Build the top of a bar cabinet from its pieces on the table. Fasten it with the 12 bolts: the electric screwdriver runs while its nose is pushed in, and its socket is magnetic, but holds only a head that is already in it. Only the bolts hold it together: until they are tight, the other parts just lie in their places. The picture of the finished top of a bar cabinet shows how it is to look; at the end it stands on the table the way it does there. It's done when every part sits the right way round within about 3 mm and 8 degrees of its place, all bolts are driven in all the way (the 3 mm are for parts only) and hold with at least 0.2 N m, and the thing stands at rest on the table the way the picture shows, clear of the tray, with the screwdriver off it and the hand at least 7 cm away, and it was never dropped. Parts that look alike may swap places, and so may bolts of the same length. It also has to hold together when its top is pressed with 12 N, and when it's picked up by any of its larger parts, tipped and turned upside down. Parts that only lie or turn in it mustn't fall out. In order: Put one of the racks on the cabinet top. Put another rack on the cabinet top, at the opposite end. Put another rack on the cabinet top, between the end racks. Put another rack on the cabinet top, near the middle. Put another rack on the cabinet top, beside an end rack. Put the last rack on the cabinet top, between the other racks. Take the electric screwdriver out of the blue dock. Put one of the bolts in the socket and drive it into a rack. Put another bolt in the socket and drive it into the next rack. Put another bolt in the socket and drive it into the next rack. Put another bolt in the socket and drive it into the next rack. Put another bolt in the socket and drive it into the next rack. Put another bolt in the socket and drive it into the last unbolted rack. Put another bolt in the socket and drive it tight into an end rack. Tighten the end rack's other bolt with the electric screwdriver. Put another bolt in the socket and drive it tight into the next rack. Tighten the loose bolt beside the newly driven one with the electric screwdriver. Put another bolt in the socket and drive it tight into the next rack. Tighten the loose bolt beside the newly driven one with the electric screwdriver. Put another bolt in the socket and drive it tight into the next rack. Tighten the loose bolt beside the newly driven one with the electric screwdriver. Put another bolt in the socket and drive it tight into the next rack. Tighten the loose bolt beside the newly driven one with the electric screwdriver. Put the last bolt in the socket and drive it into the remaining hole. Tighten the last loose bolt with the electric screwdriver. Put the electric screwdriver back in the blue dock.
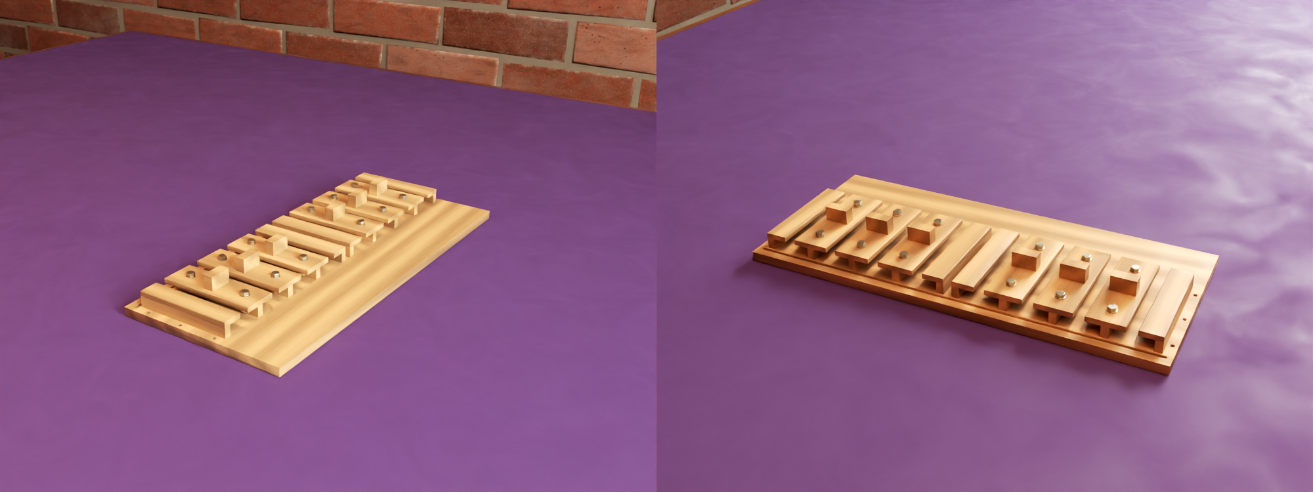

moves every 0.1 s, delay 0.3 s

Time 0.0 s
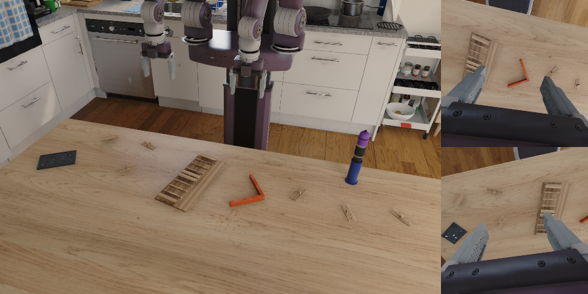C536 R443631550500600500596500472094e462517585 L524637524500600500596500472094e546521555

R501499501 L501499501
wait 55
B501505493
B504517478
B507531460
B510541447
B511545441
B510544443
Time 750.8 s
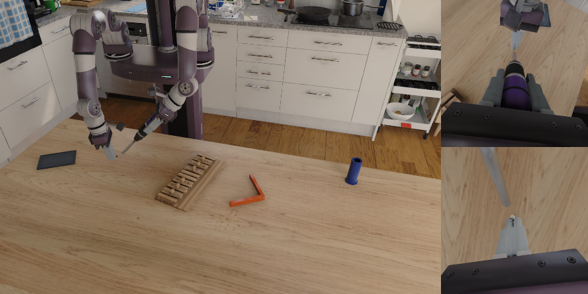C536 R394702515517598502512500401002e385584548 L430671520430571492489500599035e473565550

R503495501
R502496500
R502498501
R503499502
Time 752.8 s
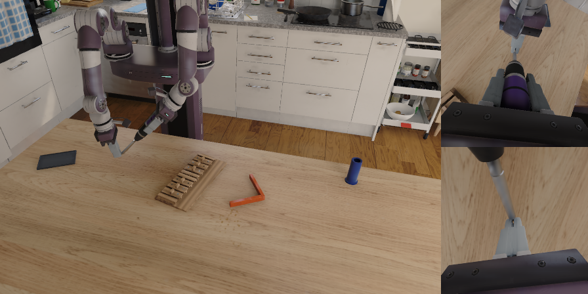C536 R399699517517599502512500401002e388581549 L430670520430571493489500599035e474565550

R502498501 L500500501487513498500
L499500501486514498500
L499499500486514498500
L499499500486514498500
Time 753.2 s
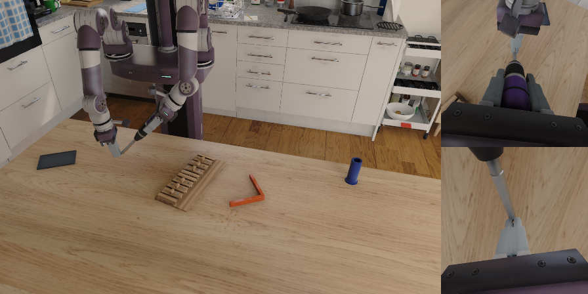C536 R399699516517599502512500401002e388581549 L430670520430571492499509600035e474565551

L499499500486514498500
R500498501 L498499501485514499500
L499499501486514499500
L499499501486514499500
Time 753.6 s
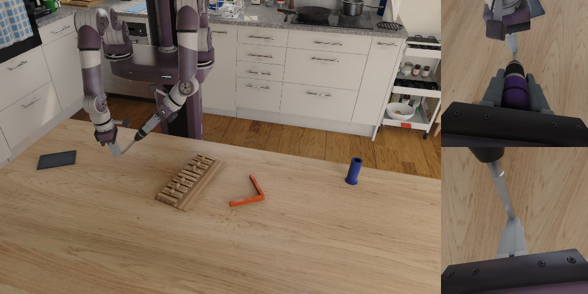C536 R399699516517599502512500401000e388581549 L430670519430571492519529594035e474566552

L499499501486513499500
L499498501486513498500
L499498501490509499500
L499499501496504500500
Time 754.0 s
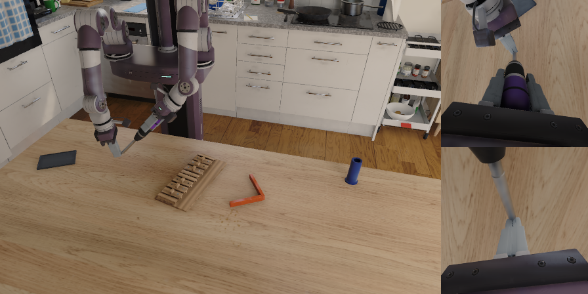C536 R399699516517599502512500401001e388581549 L430670519430571492538547580035e474567554

hold
hold
hold
hold
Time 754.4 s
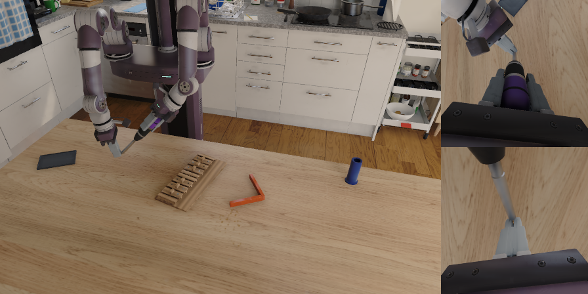C536 R399699516517599502512500401002e388581549 L430670519430571492547554570035e474567555

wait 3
L500499501496503500500
L500499501491508499500
L500499501489511498500
L500499501488512498500
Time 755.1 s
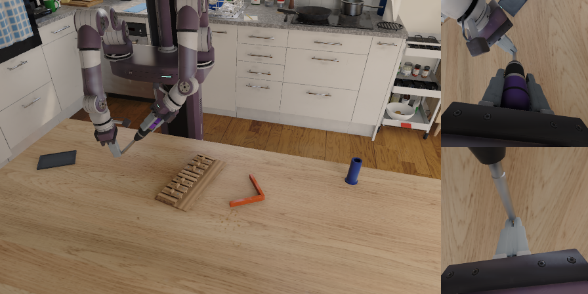C536 R399699516517599502512500401002e388581549 L430670519430571492547555569035e474567555

L500499501487512498500
L500499501487512498500
L500498501488512498500
L499498501488512499500
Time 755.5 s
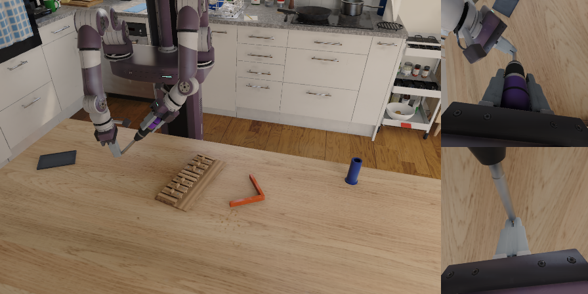C536 R400699516517599502512500401001e388581549 L430670519430571492558564551035e474568556

L499498501488512499500
L500498501488512499500
L500498501491509499500
L500498501496504500500
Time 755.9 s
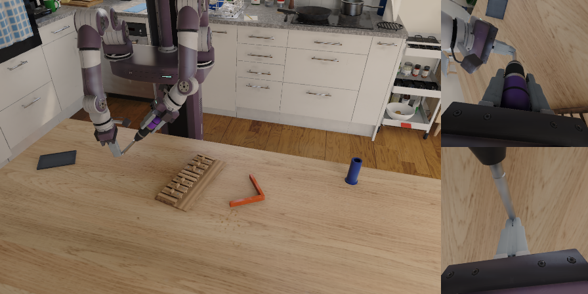C536 R399699516517599502512500401001e388581549 L430670519430571492567569527035e474568558

hold
hold
hold
R500500501499500500511
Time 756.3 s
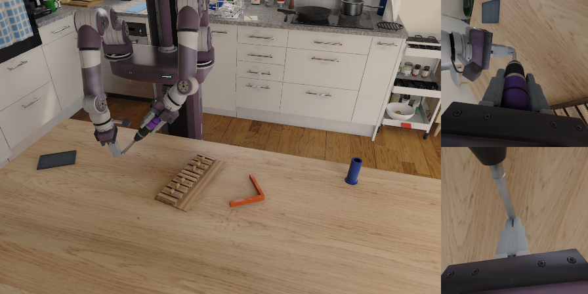C536 R400699516517599502512500401000e388581549 L430670519430571492570570513035e474569558

hold
R500500501500500500500
R500499501
R499500501
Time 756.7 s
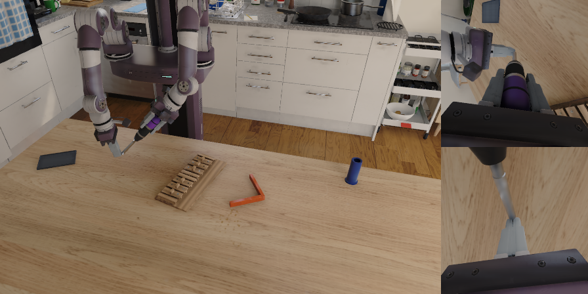C536 R400699516517599502512500401011e388581549 L430670519430571492570570513035e474569558

R496503501
R493506501
R491507501
R492506501
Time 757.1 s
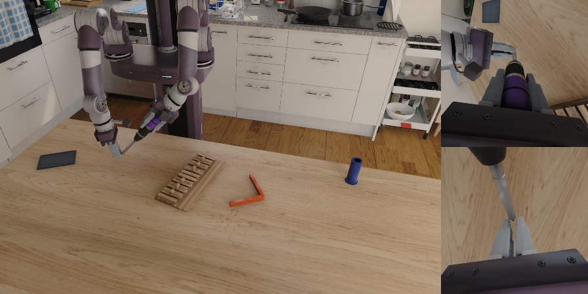C536 R399699516517599502512500401011e388582549 L430670519430571492570570513035e474569558

R495503501
hold
hold
hold
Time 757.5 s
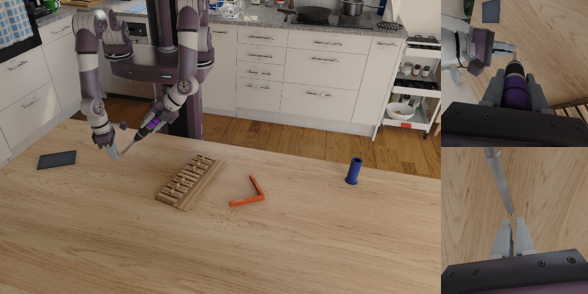C536 R396702516517599502512500401011e386584548 L430670519430571492570570513035e474569558

hold
hold
hold
hold
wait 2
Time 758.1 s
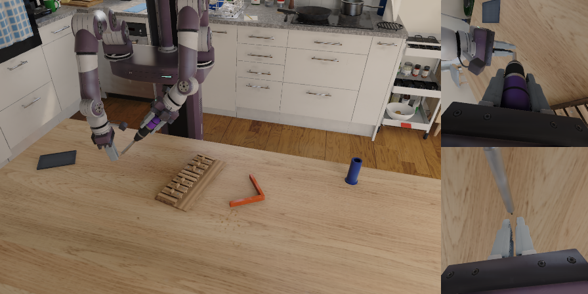C536 R396702516517599502512500401011e386584548 L430670519430571492570570513035e474569558

hold
R496499501 L500498500501499500500
R490498501 L501497499502498499500
R482496501 L503496497504496498500
R476495502 L505495495506493497500
R477495502 L507494493508491495500
R482496501 L507493491510489494500
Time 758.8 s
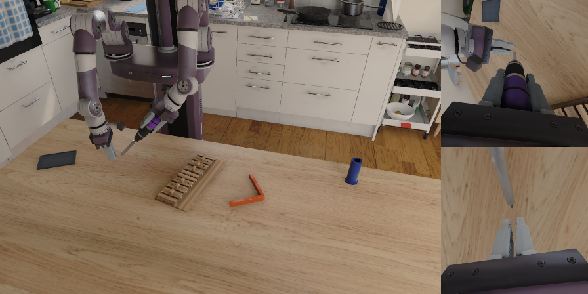C536 R392702516517599502512500401011e383584548 L431670518431572492571569518035e474568558

R489497500 L508492489511487493500
L508492489512485493500
L508492489511485493500
L508493489511485493500
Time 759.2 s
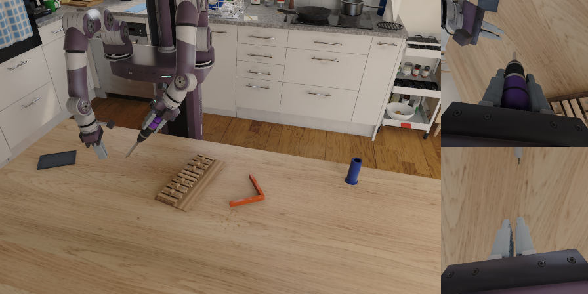C536 R384700516517598502512500401011e378583549 L434668514440579493572558538035e473564556

L508494488510484493500
L507494488510483492500
L507494488509483492500
L507494488508483492500
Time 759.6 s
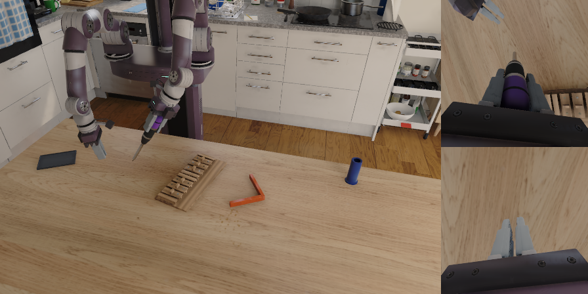C536 R384700516517599502512500401011e378583549 L437665509451587495566542563035e472559553

L507494488508483493500
L506495487507483493500
L506495487507483492500
L506496488506482492500
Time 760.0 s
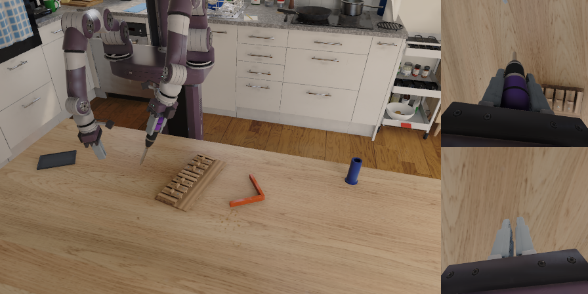C536 R384700516517599502512500401011e378583549 L441664503463593496552524582035e469557550

L506496488505482492500
L506496488505482492500
L505497488505482492500
L505498488504482492500
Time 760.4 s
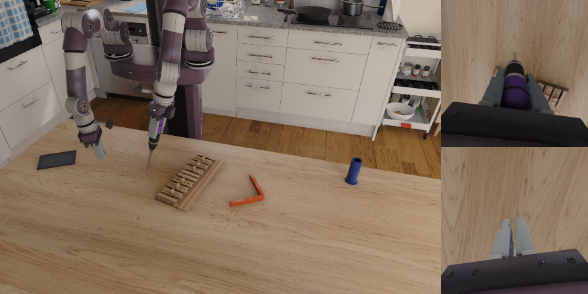C536 R384700516517599502512500401011e378583549 L443663498475597497531511594034e467557547

L505498488503482491500
L506498488502482492500
L506501489502484493500
L507504491501486494500
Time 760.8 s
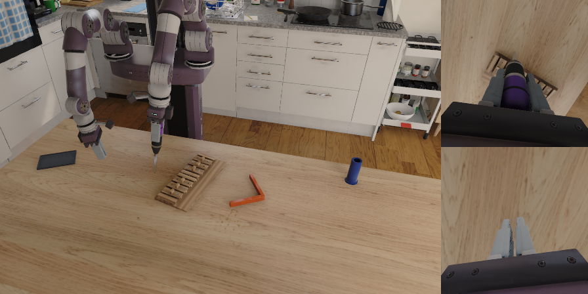C536 R384700516517599502512500401011e378583549 L446663492488599499506502600035e464560544

L508505493501490495500
L507504493500493496500
L506504495500496498500
L505504498
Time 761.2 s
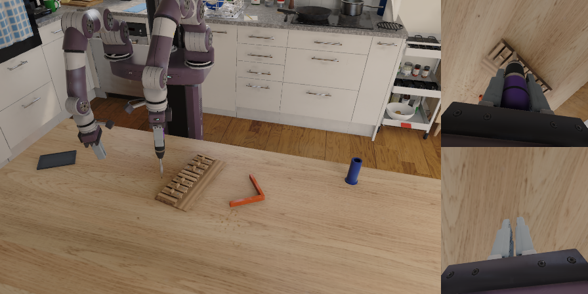C536 R384700516517599502512500401011e378583549 L449664488498600500486500599035e463563540

L503502499
hold
hold
L500498502
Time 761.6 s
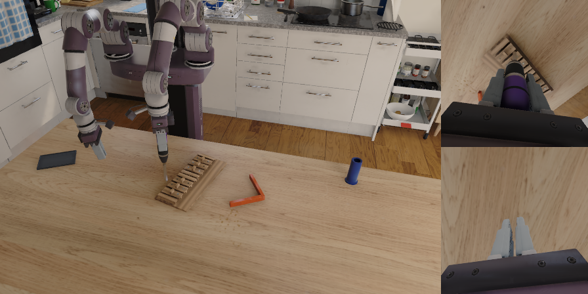C536 R384700516517599502512500401011e378583549 L451667486500600500482500598035e463566539

hold
hold
hold
hold
hold
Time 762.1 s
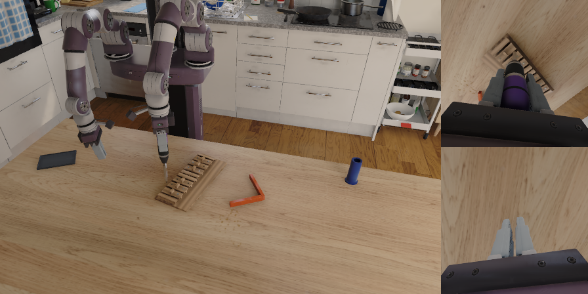C536 R384700516517599502512500401011e378583549 L451667486500600500482500598035e463566539

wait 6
L500498501
L499500499
L499503497
L499507495
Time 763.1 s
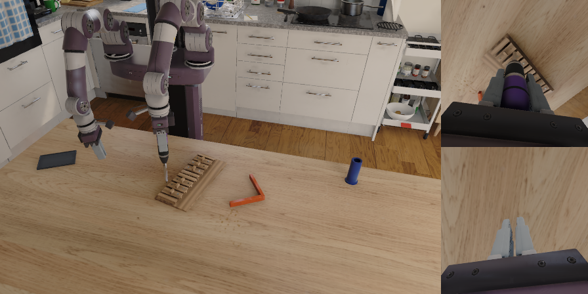C536 R384700516517599502512500401011e378583549 L451667486500600500482500598035e463566539

L499508494
L499506496
L500503498
L501502500
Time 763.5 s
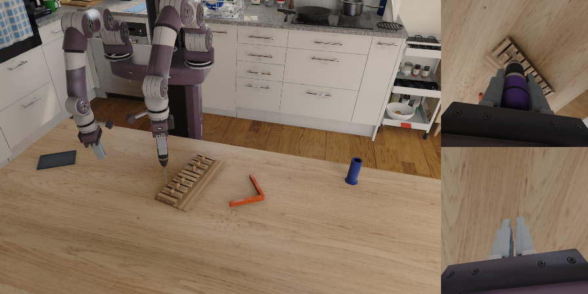C536 R384700516517599502512500401011e378583549 L451670483500600500482500598035e463569536

L501502501
L500501501
L500501501
L500500501
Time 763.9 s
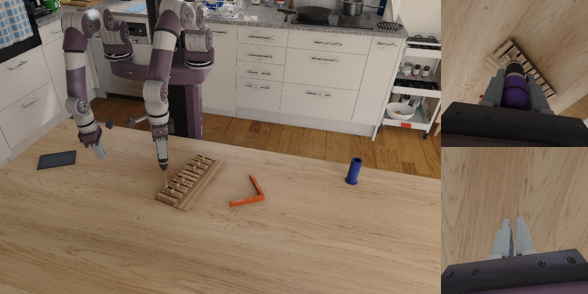C536 R384700516517599502512500401011e378583549 L451672482500600500482500598035e463571535

L500500501
hold
hold
hold
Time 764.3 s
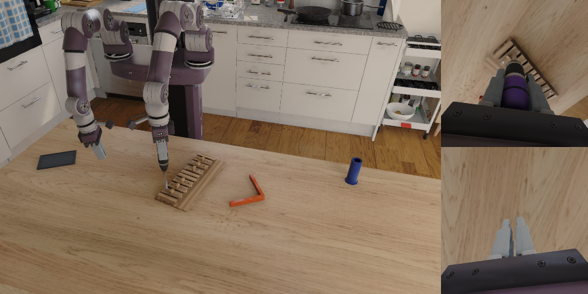C536 R384700516517599502512500401011e378583549 L451673482500600500482500598035e463572535

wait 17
L500499502
L500500502
L500501502
L500501501
L500500501
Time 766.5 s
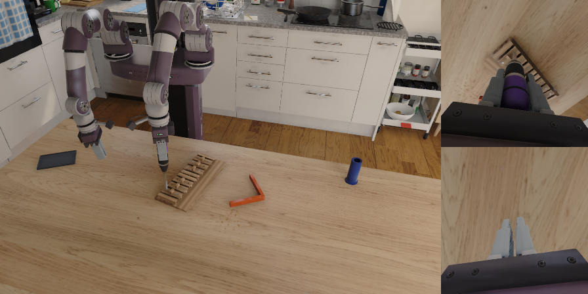C536 R384700516517599502512500401011e378583549 L451674482500600500482500598035e463572535

L500500502500499500500
hold
hold
hold
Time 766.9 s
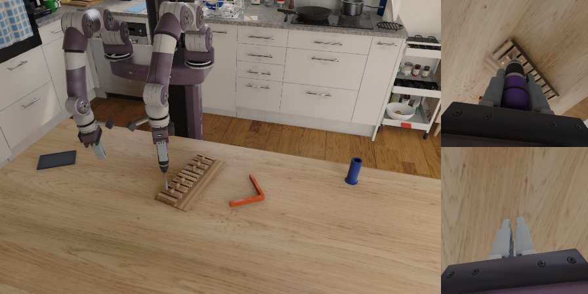C536 R384700516517599502512500401011e378583549 L451674482500600500482500598035e462572534

L500500501
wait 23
L500499501
L500497501
L500496501
hold
hold
L499498501
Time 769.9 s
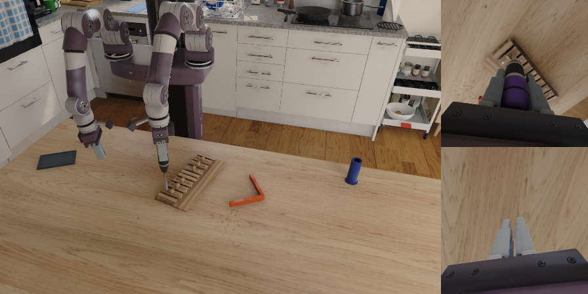C536 R384700516517599502512500401011e378583549 L451674482500600500482500598035e462572535

L499499501
hold
L500500501
hold
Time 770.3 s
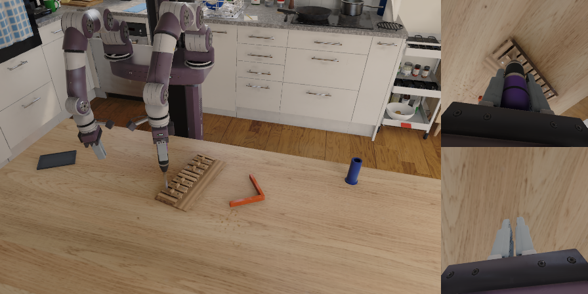C536 R384700516517599502512500401011e378583549 L451674482500600500481500598035e462572535

hold
hold
hold
hold
